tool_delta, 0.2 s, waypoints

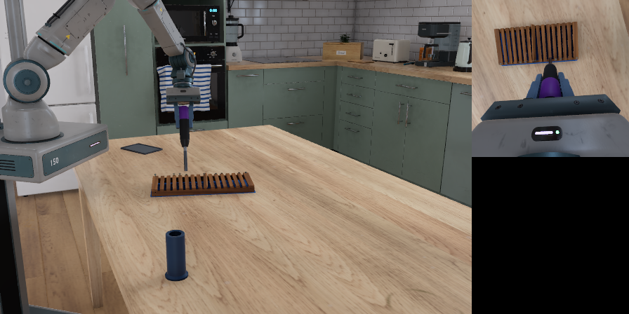R -169 334 1607, 5 92 -39, -99 -1 -13, 31. Base. Camera 513, 0 27 96, 100 0 0

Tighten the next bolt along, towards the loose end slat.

R500504500502500501490 B500500500
